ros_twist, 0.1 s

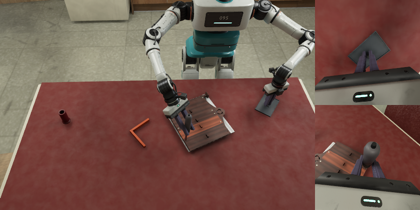R 725 -219 145, 45 46 -76, 71 -70 0, 31. L 466 277 22, 0 0 -100, -35 94 0, 12. Base. Camera 1405 -359 1235, -61 -1 -79, 0 100 -2

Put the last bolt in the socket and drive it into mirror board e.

right_twist: {linear: {x: 0.000, y: 0.000, z: 0.000}, angular: {x: 0.00, y: 0.00, z: 0.00}}
right_gripper: {position: 0.000}
left_twist: {linear: {x: 0.062, y: 0.014, z: 0.040}, angular: {x: 0.08, y: -0.16, z: 0.00}}
left_gripper: {position: 0.009}
cmd_vel: {linear: {x: 0.000, y: 0.000}, angular: {z: 0.00}}
